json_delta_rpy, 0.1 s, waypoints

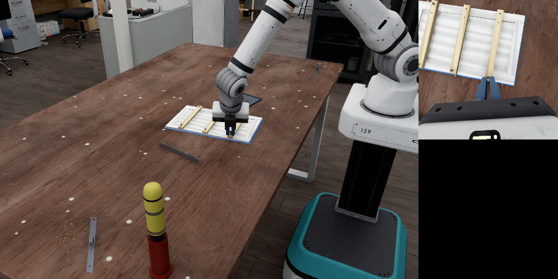R 317 -441 37, -37 -15 -92, -37 93 0, 6. Base. Camera 1252 -32 603, -76 -40 -51, -46 89 0

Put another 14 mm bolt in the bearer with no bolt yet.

{"arm": {"position": {"x": -1.8, "y": -0.9, "z": -3.8}, "rotation": {"roll": 0.2, "pitch": 0.1, "yaw": 0.0}, "grip": 0.05}}
